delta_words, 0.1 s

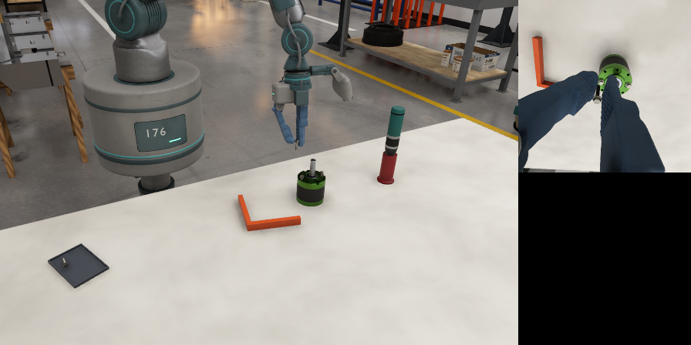R 102 480 992, 5 99 -16, 98 -1 19, 10. Base. Camera 635, 0 50 87, 100 -1 0

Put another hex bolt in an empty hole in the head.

R right 37 down 20 away 3 tipnear 2 ccw 6 tipright 2 close 3 B500500500
